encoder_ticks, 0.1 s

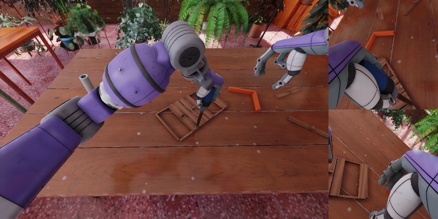R joints 78 71 -23 120 74 -86 26, 485 -300 253, 0 0 -100, 98 21 0, 48, tips 15 15 124, 24 78 125, 6 78 125, -10 40 66. L joints 92 7 -57 101 53 -86 16, 472 -135 167, -2 0 -100, -50 87 2, 27, tips 18 -26 124, 21 -69 125, 4 -67 124, -12 -64 122. Torso joints 363. Base. Head -1 50. Camera 183 -1 478, 64 -1 -77, -1 -100 0
2939,2854,1789,3417,2890,1071,2344,48,15,15,124,24,78,125,6,78,125,-10,40,66,3095,2124,1402,3197,2653,1067,2229,27,18,-26,124,21,-69,125,4,-67,124,-12,-64,122,363,0,0,2048,2042,2617

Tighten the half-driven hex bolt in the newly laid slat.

2939,2854,1789,3417,2890,1071,2344,47,15,16,124,24,78,125,6,78,125,-10,40,65,3081,2135,1398,3205,2647,1075,2226,11,20,-55,113,20,-50,119,4,-61,122,-12,-65,122,363,0,0,2048,2040,2617
